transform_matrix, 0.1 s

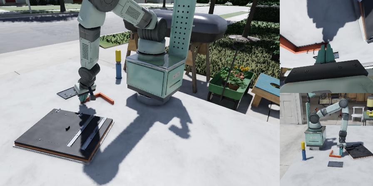R 317 -241 35, -6 -49 -87, 99 -12 0, 6. Camera 778 489 527, -70 -53 -48, -61 79 3
matrix: 0.106 0.993 -0.061 0.317 0.863 -0.122 -0.490 -0.241 -0.494 -0.001 -0.870 0.035; gripper: 0.006

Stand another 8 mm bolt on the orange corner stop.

matrix: 0.106 0.993 -0.061 0.317 0.864 -0.122 -0.489 -0.242 -0.493 -0.001 -0.870 0.034; gripper: 0.007
